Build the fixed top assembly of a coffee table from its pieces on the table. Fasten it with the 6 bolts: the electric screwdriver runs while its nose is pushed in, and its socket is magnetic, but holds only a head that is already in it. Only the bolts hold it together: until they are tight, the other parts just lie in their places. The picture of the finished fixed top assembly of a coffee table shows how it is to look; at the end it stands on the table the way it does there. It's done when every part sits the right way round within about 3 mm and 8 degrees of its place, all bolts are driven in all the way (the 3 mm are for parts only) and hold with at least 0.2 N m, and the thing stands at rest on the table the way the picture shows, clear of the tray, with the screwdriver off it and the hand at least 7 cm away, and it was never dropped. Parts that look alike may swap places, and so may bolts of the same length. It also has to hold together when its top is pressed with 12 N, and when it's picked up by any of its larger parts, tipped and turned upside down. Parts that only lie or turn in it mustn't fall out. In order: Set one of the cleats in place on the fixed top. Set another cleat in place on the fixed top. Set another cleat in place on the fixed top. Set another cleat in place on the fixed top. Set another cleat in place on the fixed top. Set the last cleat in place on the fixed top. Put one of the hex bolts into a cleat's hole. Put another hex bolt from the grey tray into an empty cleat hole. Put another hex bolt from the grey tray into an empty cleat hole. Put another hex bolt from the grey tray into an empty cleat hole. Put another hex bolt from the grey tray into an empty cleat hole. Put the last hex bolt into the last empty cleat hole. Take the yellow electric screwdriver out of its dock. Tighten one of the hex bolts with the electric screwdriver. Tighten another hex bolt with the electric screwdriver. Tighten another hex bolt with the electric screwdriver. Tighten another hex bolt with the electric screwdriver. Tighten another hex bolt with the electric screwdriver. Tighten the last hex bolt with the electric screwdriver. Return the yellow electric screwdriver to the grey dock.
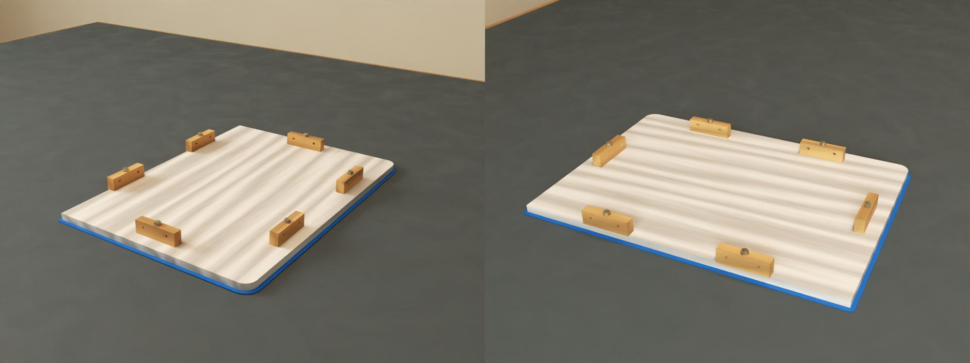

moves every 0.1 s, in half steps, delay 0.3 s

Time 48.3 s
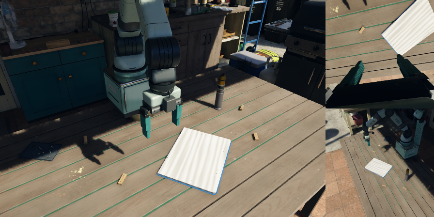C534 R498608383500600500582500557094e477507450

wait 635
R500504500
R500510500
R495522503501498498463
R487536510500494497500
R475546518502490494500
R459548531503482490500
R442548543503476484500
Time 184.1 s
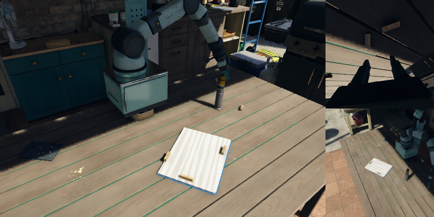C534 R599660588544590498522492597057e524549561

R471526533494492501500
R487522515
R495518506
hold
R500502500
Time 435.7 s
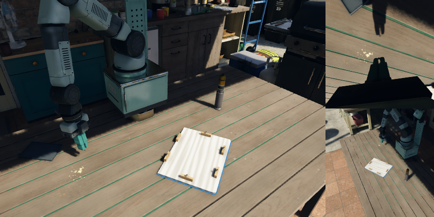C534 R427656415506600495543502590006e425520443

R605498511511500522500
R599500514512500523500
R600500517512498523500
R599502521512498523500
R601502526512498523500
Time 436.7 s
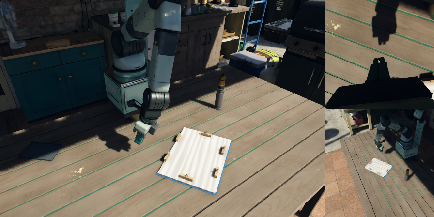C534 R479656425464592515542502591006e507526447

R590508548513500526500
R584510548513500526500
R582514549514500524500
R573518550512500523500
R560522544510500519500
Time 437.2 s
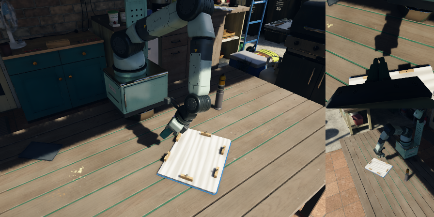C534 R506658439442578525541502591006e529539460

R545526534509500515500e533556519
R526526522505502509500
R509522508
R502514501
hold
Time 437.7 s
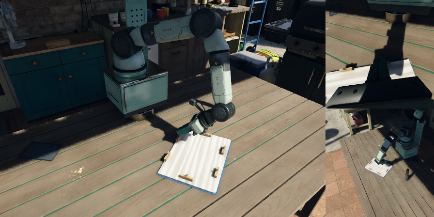C534 R518663448432567530541501591006e539553466

hold
R500500500
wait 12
R500502500
R500504500
R502506501
hold
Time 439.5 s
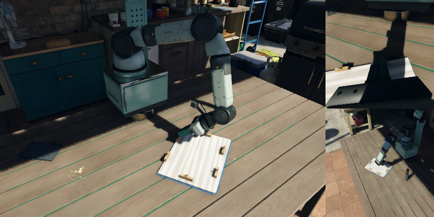C534 R518665448432567530541501591006e539555466

R500504500
hold
R500504500
hold
R500502500
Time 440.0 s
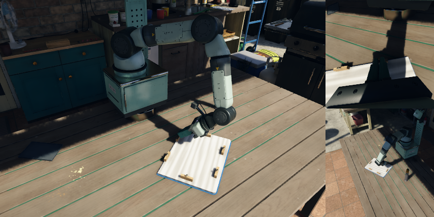C534 R518666448432567530541501591006e539556465

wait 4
R500502500
R500506500
R500508500
R500508500
R501506498
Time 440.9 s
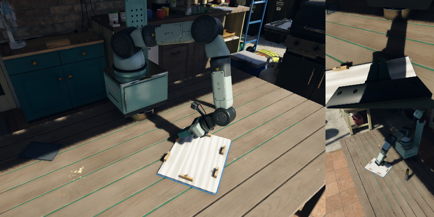C534 R518668448432567530541501591006e540557465

R501504498
R500504500
hold
hold
hold
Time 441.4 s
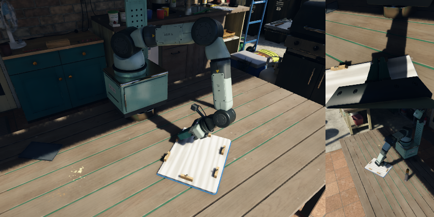C534 R518669448432567530541501591006e540558465

hold
hold
R500500500500500500515
R500500500500500500507
hold
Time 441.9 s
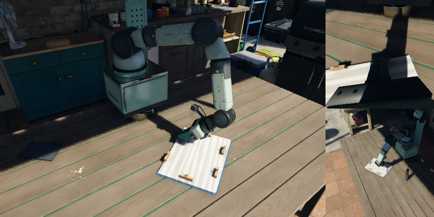C534 R518669448432567530541501591006e540558465

hold
hold
hold
hold
hold
hold
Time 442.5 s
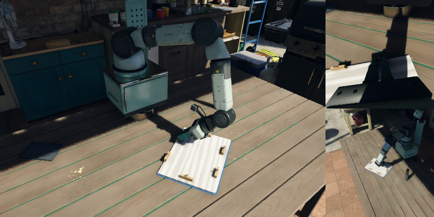C534 R518669448432567530541501591013e540558465

hold
hold
hold
hold
hold
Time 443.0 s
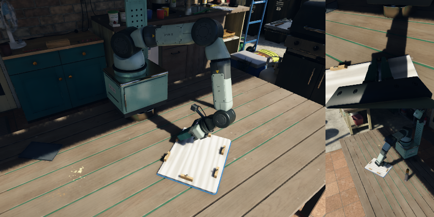C534 R518669448432567530541501591013e540558465

hold
hold
hold
hold
hold
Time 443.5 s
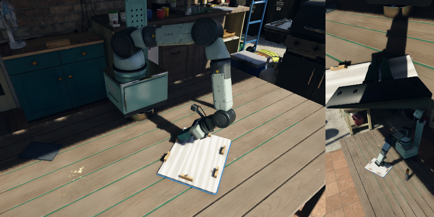C534 R518669448432567530541501591013e540558465

hold
hold
hold
hold
hold
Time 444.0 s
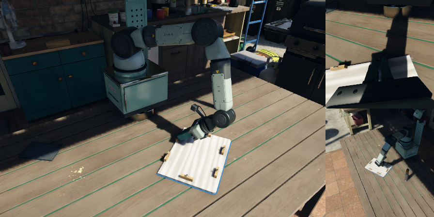C534 R518669448432567530541501591013e540558465

hold
hold
hold
hold
hold
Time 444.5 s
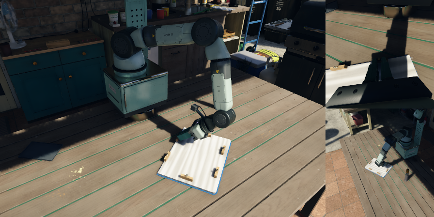C534 R518669448432567530541501591013e540558465

hold
hold
hold
hold
hold
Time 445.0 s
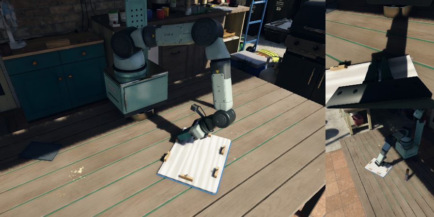C534 R518669448432567530541501591013e540558465

hold
hold
hold
hold
hold
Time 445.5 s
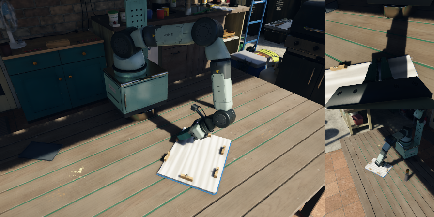C534 R518669448432567530541501591013e540558465

hold
hold
hold
hold
hold
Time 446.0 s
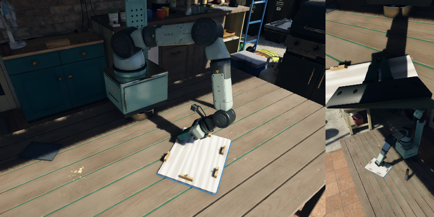C534 R518669448432567530541501591013e540558465

hold
hold
hold
hold
hold
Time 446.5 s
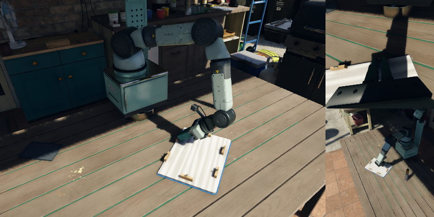C534 R518669448432567530541501591013e540558465

hold
hold
hold
hold
hold
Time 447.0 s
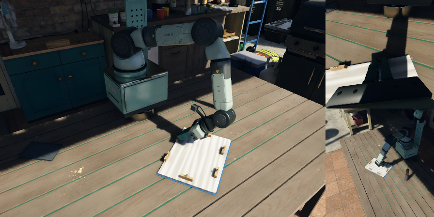C534 R518669448432567530541501591013e540558465

hold
hold
hold
hold
hold
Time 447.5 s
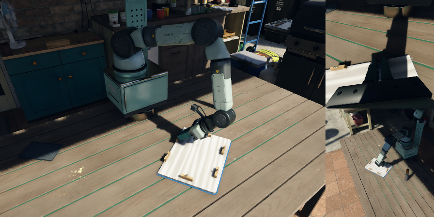C534 R518669448432567530541501591013e540558465

hold
hold
hold
hold
hold
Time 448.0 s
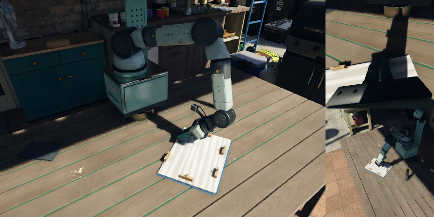C534 R518669448432567530541501591013e540558465

hold
hold
hold
hold
R500494500
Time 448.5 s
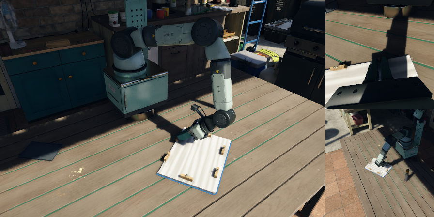C534 R518669448432567530541501591013e540558465

R499486502500500500539
R500472500
R502454501
R503434503
R506420505500498497500
